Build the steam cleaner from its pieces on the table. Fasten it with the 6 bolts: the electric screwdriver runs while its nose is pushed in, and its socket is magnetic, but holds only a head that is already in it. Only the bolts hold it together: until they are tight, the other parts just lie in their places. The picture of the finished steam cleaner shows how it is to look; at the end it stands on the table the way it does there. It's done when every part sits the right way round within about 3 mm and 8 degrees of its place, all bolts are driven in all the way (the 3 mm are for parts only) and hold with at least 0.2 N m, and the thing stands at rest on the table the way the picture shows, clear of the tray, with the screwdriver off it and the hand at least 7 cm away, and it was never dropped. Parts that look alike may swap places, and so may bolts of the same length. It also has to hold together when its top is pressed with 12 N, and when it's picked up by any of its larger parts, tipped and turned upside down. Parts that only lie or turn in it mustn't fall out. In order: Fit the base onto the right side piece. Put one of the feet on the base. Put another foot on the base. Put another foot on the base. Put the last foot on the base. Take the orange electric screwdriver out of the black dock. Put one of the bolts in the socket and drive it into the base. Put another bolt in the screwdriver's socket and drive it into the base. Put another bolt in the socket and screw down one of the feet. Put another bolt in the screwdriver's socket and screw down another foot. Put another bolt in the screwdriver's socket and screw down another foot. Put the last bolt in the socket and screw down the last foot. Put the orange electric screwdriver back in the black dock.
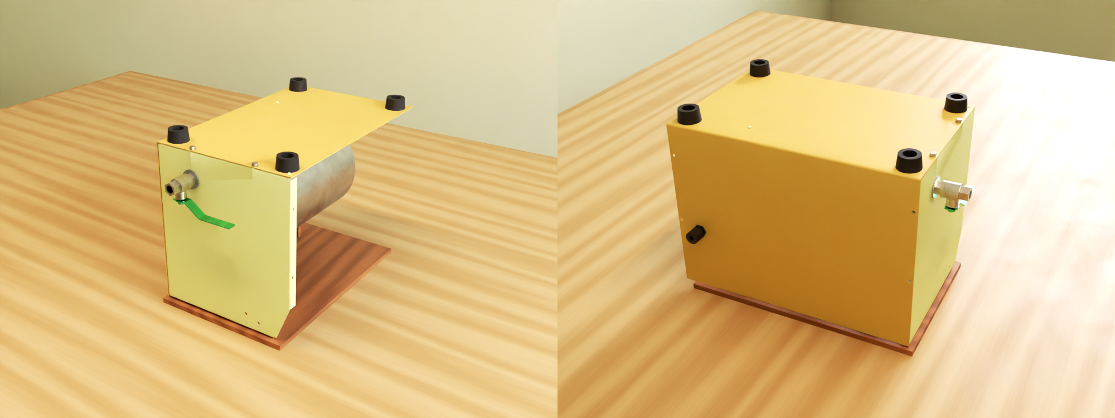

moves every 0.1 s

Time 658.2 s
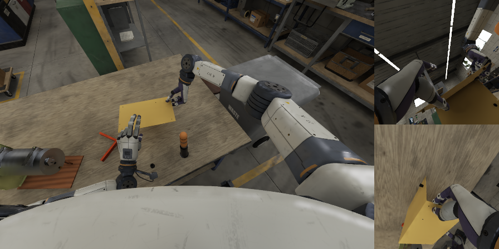C558 R476636369414548481551585484000t514542623i525550625m506553625r490543556l478542551e558581320 L448627325501520598490598480096t515512623i524396625m506394625r490460567l479461561e378608238 E500558

hold
Ri494485493
hold
Rm498475482
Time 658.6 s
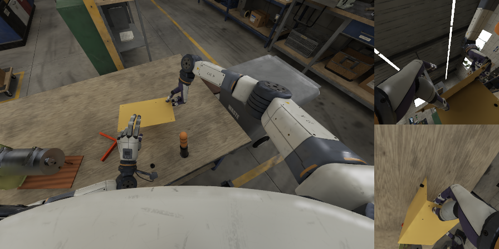C558 R476636369414548481551585484000t514542623i522551625m506553625r490543556l478542551e558581320 L448627325501520598490598480096t515512623i524396625m506394625r490460567l479461560e378608238 E500558

Ri496483491
Ri497482491m498476483
hold
Ri495485493
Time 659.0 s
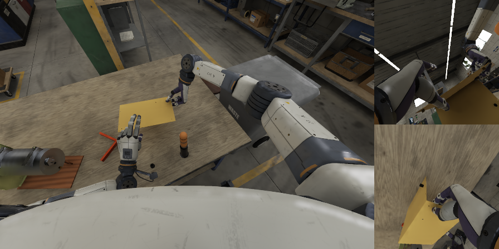C558 R476636369414548481551585484000t514542623i524550625m506553625r490543556l478542551e558581320 L448627325501520598490598480096t515512623i524396625m506394625r490460567l479461560e378608238 E500558

Rm498475482
Rt511534480i495484492
Ri496483492
hold
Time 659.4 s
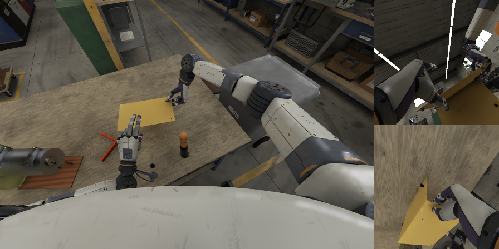C558 R476636369414548481551585484000t515542623i524550625m506553625r490543556l478542551e558581320 L448627325501520598490598480096t515512623i524396625m506394625r490460567l479461560e378608238 E500558

Ri495484492
hold
Ri496483492
hold
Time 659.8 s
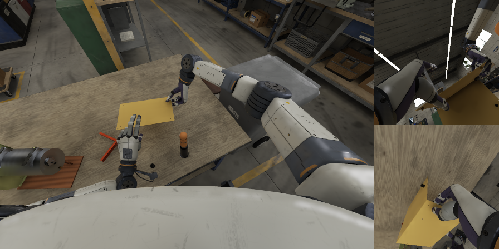C558 R476636369414548481551585484000t515542623i524551625m506553625r490543556l478542551e558581320 L448627325501520598490598480096t515512623i524396625m506394625r490460567l479461560e378608238 E500558

hold
Ri495484492
Ri494485493
Ri495484492
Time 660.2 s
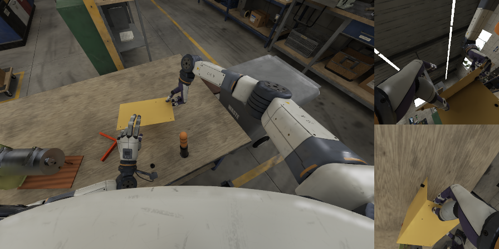C558 R476636369414548481551585484000t514542623i523551625m506553625r490543556l478542551e558581320 L448627325501520598490598480096t515512623i524396625m506394625r490460567l479461560e378608238 E500558

hold
Rm498475481
Ri495485493
Rt511534480
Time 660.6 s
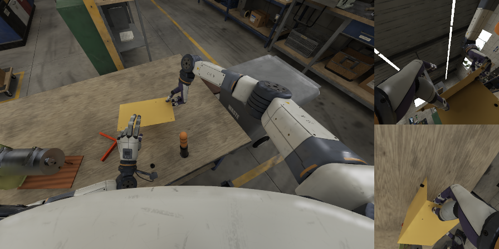C558 R476636369414548481551585484000t514542623i521551625m506553625r490543556l478542551e559581320 L448627325501520598490598480096t515512623i524396625m506394625r490460567l479461560e378608238 E500558

Ri496484492
Ri499481491
hold
Ri496483492
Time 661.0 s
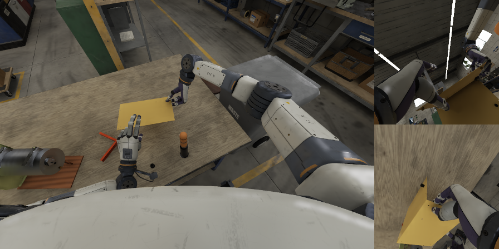C558 R476636369414548481551585484000t515542623i524550625m506553625r490543556l478542551e559581320 L448627325501520598490598480096t515512623i524396625m506394625r490460567l479461560e378608238 E500558

hold
Ri496484492
hold
Ri497483492
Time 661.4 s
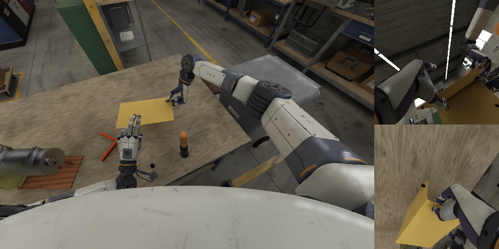C558 R476636369414548481551585484000t515542623i521551625m506553625r490543556l478542551e559581320 L448627325501520598490598480096t515512623i524396625m506394625r490460567l479461560e378608238 E500558

hold
hold
Rt510533481
hold
hold
Ri497484492
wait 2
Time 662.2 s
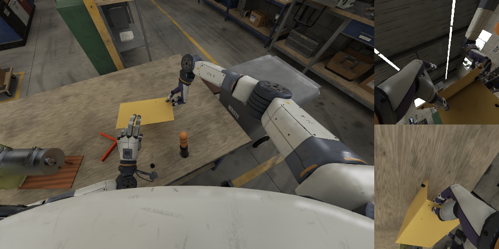C558 R476636369414548481551585484000t515542623i523551625m506553625r490543556l478542551e559581320 L448627325501520598490598480096t515512623i524396625m506394625r490460567l479461560e378608238 E500558

Rt509533481i496485493
Rm498474481
Ri495487494
Ri493490495m498474480
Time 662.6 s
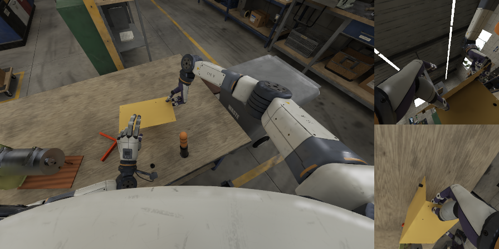C558 R476636369414548481551585484000t515542623i527549625m506554625r490543556l478542551e559581320 L448627325501520598490598480096t515512623i524396625m506394625r490460567l479461560e378608238 E500558

Rt510534481
Ri495486494
Rt510533481i495485493
Ri497482491
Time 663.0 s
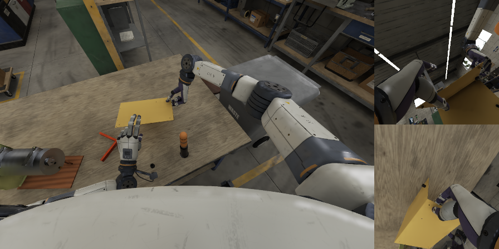C558 R476636369414548481551585484000t515543623i519553626m506553625r490543556l478542551e559581320 L448627325501520598490598480096t515512623i524396625m506394625r490460567l479461560e378608238 E500558

Ri499479490m498475481
Ri496482492
Ri496485493m498474480
hold
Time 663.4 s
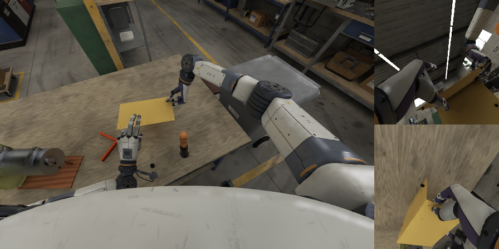C558 R476636369414548481551585484000t516543623i525551625m506553625r490543556l478542551e559581320 L448627325501520598490598480096t515512623i524396625m506394625r490460567l479461560e378608238 E500558

hold
Ri495486494
hold
Ri494487494
Ri493489495
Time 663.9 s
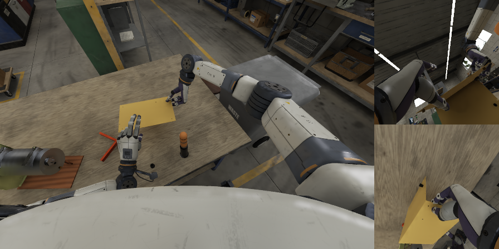C558 R476636369414548481551585484000t515542623i527549625m506554625r490543556l478542551e559581320 L448627325501520598490598480096t515512623i524396625m506394625r490460567l479461560e378608238 E500558

hold
Ri495488494
hold
hold
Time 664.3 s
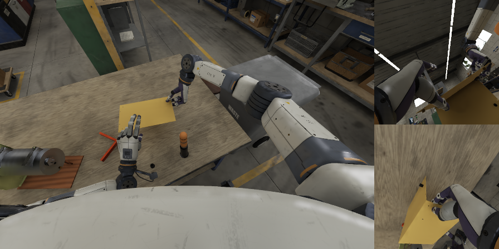C558 R476636369414548481551585484000t515542623i527549624m506554625r490543556l478542551e559581320 L448627325501520598490598480096t515512623i524396625m506394625r490460567l479461560e378608238 E500558

Rt510533481i493490495
hold
Ri494488495m498473479
Ri497485493 Lt500499500i500499500m500501500
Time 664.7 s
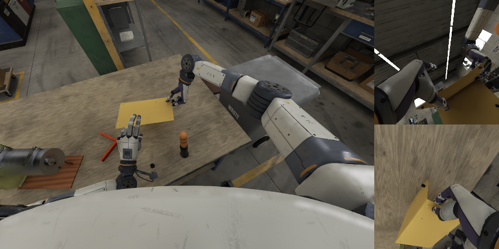C558 R476636369414548481551585484000t515543623i522552625m506553625r490543556l478542551e559581320 L448627325501520598490598480096t515512623i524396625m506394625r490460567l479461560e378608238 E500558

Rt510532482i497483492m498474480 L501499500499501498500
Ri498482491 L501497501497502495500t500497501i500501500
L502495503495504492500i500502501m500503500
Ri496484493 L502493505493506489500t500497501i500503501m500501500
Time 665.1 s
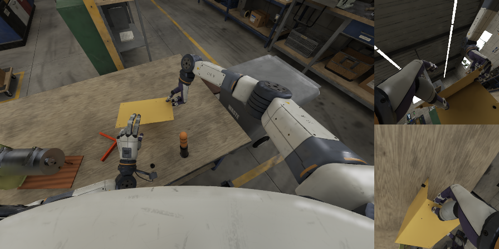C558 R476636369414548481551585484000t516543623i523551625m506553625r490543556l478542551e559581320 L449627326504523597495597477096t515510624i524397625m506396625r490460567l479461560e377607239 E500558

Rt509532482i496485493 L503493505491507487500t500496501l500500499
Ri496486494 L503492505491507486500t500491502i500505501m500503500r500500498l500500498
Ri493488495 L502492506491507486500t500480503i500510502m500509501r500500497l501500497
Ri493489495 L501492506490507486500t501466501i499517502m500517500r500500497
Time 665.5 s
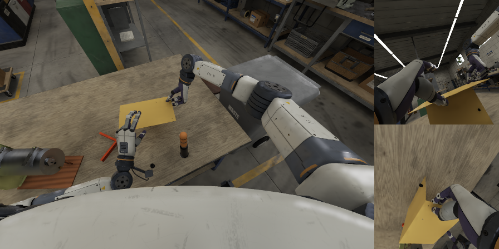C558 R476636369414548481551585484000t515542623i527550625m506554625r490543556l478542551e559581320 L451624328519532593510593465083t515499626i523403627m506400626r490460565l479461558e374603240 E500558

L501492507489506486500t501468499i499515501m500515500r500500497l501499497
Ri495486494 L500491507488505486500t502470494i499516500m500515499r500500497
Rm498473480 L499490508488505487500t499514498i501501498m500504500r500500502l500500502e490483507
Ri494487494 L498490508488505488500t499528500i501493498m500495500r500500502l500501503
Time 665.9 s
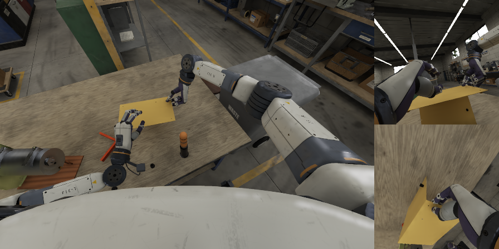C558 R476636369414548481551585484000t515542623i527549625m506554625r490543556l478542551e559581320 L451621330533542585524583450033t516467624i523421627m506418625r490460562l479460556e370598242 E500558

Ri493488494 L497490508487505488500t499529500i501489498m500492500
L496490508487504488500t500512499i500497499m500497500r500500502l500500502
Ri496487494 L495490509486503488500t500504500i500498500m500499500
L494491509486503489500t500499500i500501500m500501500
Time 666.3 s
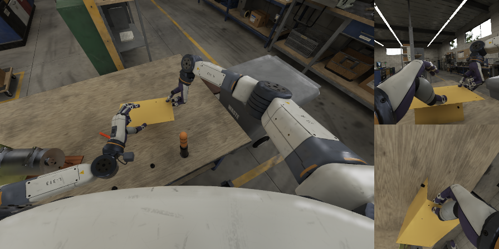C558 R476636369414548481551585484000t515543623i523550625m506554625r490543556l478542551e559581320 L450618333545550574533568434068t515495624i523413625m506412626r490460566l479461559e366590244 E500558

L492489510485502490500t500498500m500502500
Ri497485493 L491490510485502490500t500500499i500500499m500501500
L490489511485501490500t500499500i500501500m500501500
Rm498474480 L489489511484500491500t500489500i500506500m500506499r500499499l500500499
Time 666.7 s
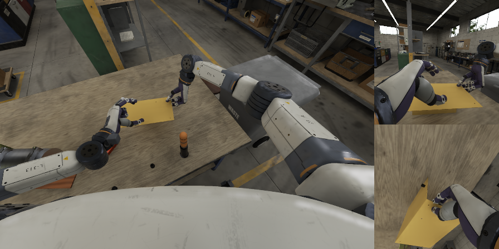C558 R476636369414548481551585484000t516542623i526549625m506553625r490543556l478542551e559581320 L448614337555556562539548421066t515494624i523413625m506413626r490460566l479461560e363580246 E500558

Ri494489495 L487489511483499492500t501477498i499512500m500512498r500500497l500500497
Ri494491496m498473479 L486490511483499492500t502464493i499518498m500518496l501500497
L485491511484498492500i499517498m500516497r500500497
Ri495488494 L484491512484497492500t499511502i501499501m500499502r500500502l500500502
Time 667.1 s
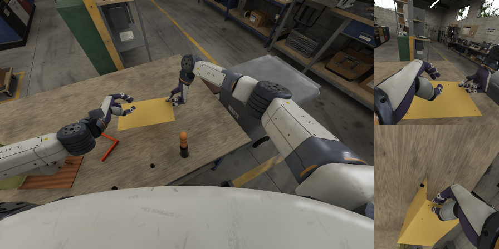C558 R476636369414548481551585484000t515543623i525550625m506554625r490543556l478542551e559581320 L442610341561562549545524414015t517461619i522431624m506431622r491460563l479461557e360569247 E500558

Ri495487494 L483492512483496493500l500500502
L483492511483495494500t498517504i501495501m500496502
Ri494489495 L483493510483495494500r499500501l500500501
L483494510484494494500t500497500i500502500m500501500
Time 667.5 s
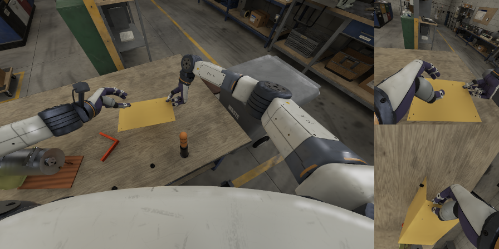C558 R476636369414548481551585484000t515543623i526549625m506554625r490543556l478542551e559581320 L436607345564566538551499414039t515480624i524426625m506426625r490460565l479461559e359564248 E500558

Ri494488495 L482495511484494494500t500495500
Ri495487494 L482496511484493494500t501488498i500505499m500504499r500499499l500500499
Ri495486493 L482497510484493494500t501481496i499509498m500508498r500500497l501500497
L481498509484492494500t502474491i499514497m500513496
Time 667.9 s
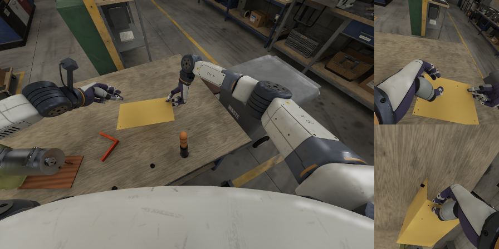C558 R476636369414548481551585484000t515543623i525550625m506554625r490543556l478542551e559581320 L429605349567568530558477422022t516468623i523432624m506430624r490460564l479461558e359564250 E500558

Ri495487494 L481499509484492494500t502482494r500500497l501499497
Rt510532482 L480500509484492494500t499516504i501495501m500496502r500500502l500500502
L480502509484491494500i501491503m500492504r500499503l500500502
Ri495487494 L480503508485491495500l500501502
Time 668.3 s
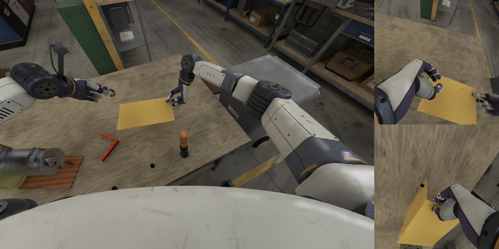C558 R476636369414548481551585484000t515543623i525550625m506554625r490543556l478542551e559581320 L421605353570568523563456437020t516468623i524434625m506433624r490460564l479461558e360566254 E500558

L480505508485491494500i500497501r500500502l500500502
L480506507486491494500l500500501
L481508506486490494500
L482510505486490494500
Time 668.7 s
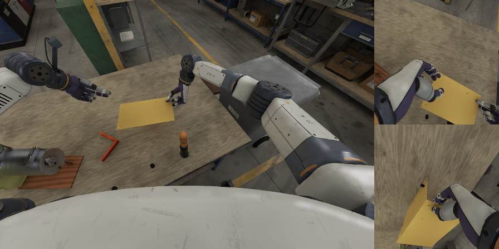C558 R476636369414548481551585484000t515543623i524550625m506554625r490543556l478542551e559581320 L413608355573566518566439456030t515475624i524431626m506431625r490460566l478461559e362569258 E500558

L484512505486490494500
L484515504486490493500
L485517504486491493500e505506512
L485520503486491493500
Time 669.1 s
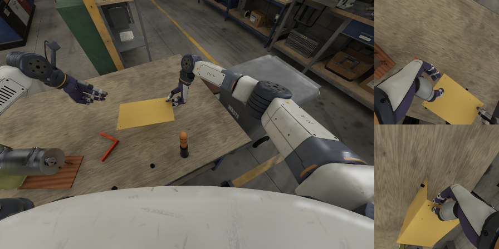C558 R476636369414548481551585484000t515543623i524550625m506554625r490543556l478542551e559581320 L407613357577562516564426478030t515475624i524431626m506431625r490460566l478461559e364572263 E500558

L486524502485491493500
L489528500485492492500
L492529499486493492500
L494529499487494493500
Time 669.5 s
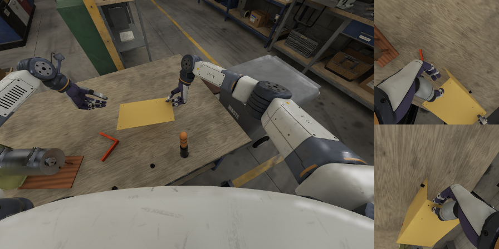C558 R476636369414548481551585484000t515543623i524550625m506554625r490543556l478542551e558581320 L402623357582556513556417500030t515475624i524431626m506431625r490460566l478461559e367577268 E500558

L496527499489495494500
L497524498490497495500
L498520497492498496500
L499516497494498497500
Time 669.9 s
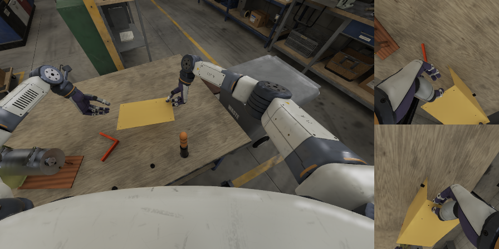C558 R476636369414548481551585484000t515543623i524550625m506554625r490543556l478542551e559581320 L401633357586551510549414515030t515475624i524431626m506431625r490460566l478461559e370581272 E500558

L500510497
L500505498498499499500
hold
hold
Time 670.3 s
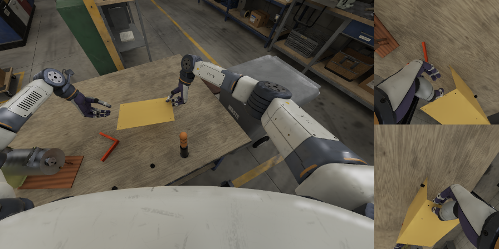C558 R476636369414548481551585484000t515543623i524550625m506554625r490543556l478542551e559581320 L401636356586550509547414519030t515475624i524431626m506431625r490460566l478461559e371583273 E500558

hold
hold
hold
hold
Rm498473479
hold
Rt509532483
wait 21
Ri496488494
hold
Ri495488495
Ri495489495
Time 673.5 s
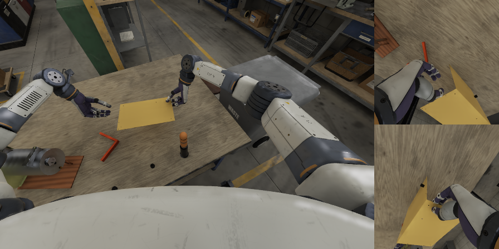C558 R476636369414548481551585484000t515543623i523551625m506554625r490543556l478542551e559581320 L401636356586550509547414519030t515475624i524431626m506431625r490460566l478461559e371583273 E500558

Ri495488495
Ri497486494
Rt508531483
Ri497485493
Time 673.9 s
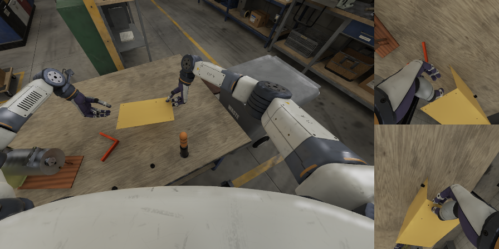C558 R476636369414548481551585484000t516543623i526550625m506554625r490543556l478542551e558581320 L401636356586550509547414519030t515475624i524431626m506431625r490460566l478461559e371583273 E500558

Ri494488494
Rt508532482i493490495
Rt509532482i494491496
Ri496488495
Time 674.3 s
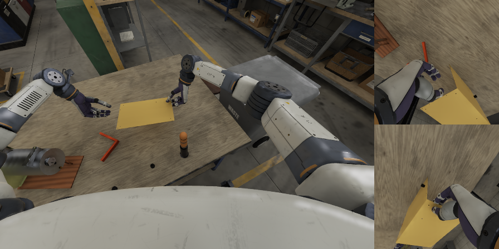C558 R476636369414548481551585484000t515543623i523551625m506554625r490543556l478542551e559581320 L401636356586550509547414519030t515475624i524431626m506431625r490460566l478461559e371583273 E500558

hold
Rt508531483i496485493
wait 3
L503500500
L511500501
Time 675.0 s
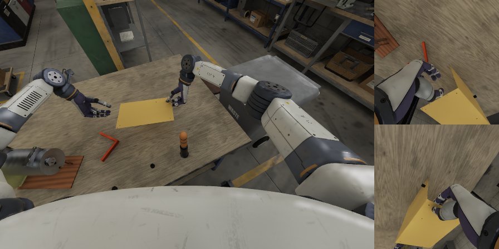C558 R476636369414548481551585484000t515543623i521551625m506554625r490543556l478542551e559581320 L402636356586550509547414519030t515475624i524431626m506431625r490460566l478461559e371583273 E500558

L519501503
L525500504
L526500504500500499500
Rt508531483 L525500504
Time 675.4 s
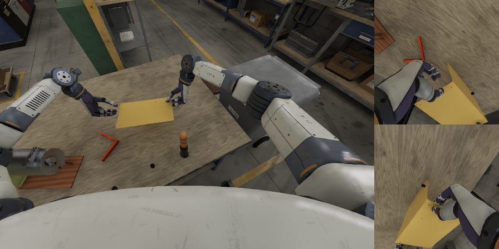C558 R476636369414548481551585484000t515543623i521551625m506554625r490543556l478542551e558581320 L409636357586550509547414519030t515475624i524431626m506431625r490460566l478461559e372584275 E500558

L521500503
L515500503
L511500502
hold
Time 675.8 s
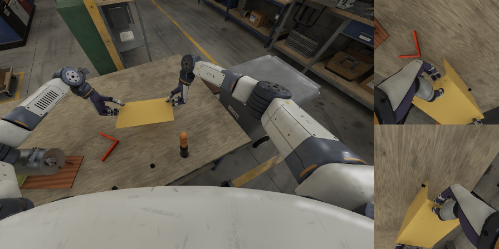C558 R476636369414548481551585484000t515543623i521551625m506554625r490543556l478542551e558581320 L417636359587549509547414519030t515475624i524431626m506431625r490460566l478461559e374586277 E500558

hold
Lt500498500i500503500m500502500
Rt507531483i498486494 Lt500495500i500506500m500505500
L500500500i500506500m500505500
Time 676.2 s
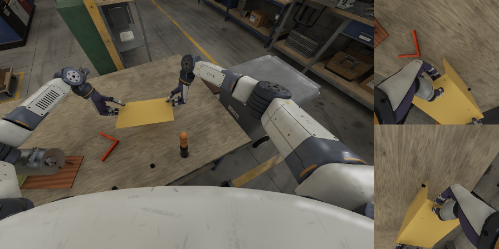C558 R476636369414548481551585484000t514543623i520551625m506554625r490543556l478542551e559581320 L418636359587549509547414519023t515472624i524435626m506434625r490460566l478461559e374586277 E500558

Ri499485493 Lt500496500i500506500m500505500
Ri500483492 Lt500496500i500506500m500505500
Ri501482492 Li500506500m500505500
Ri500484493m498474480 Lt500497500i500506500m500505500
